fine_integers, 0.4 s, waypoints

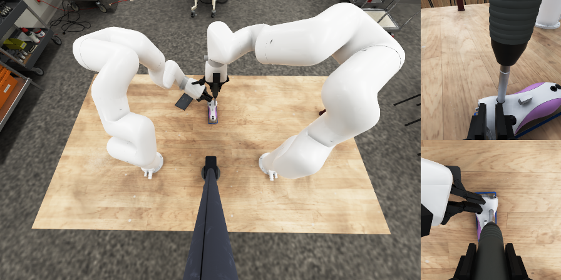R 422 -19 201, 0 0 -100, 1 -100 0, 32. L 454 22 67, -31 -85 -42, -94 34 0, 10. Camera -104 1 782, 36 0 -93, 1 -100 0
42202,-1896,20132,31403,224,-38,3186,45424,2188,6746,11990,-17171,7692,1001

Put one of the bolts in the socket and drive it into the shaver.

42430,-1653,20286,31384,201,-83,1996,45418,2176,6756,11989,-17172,7691,1000
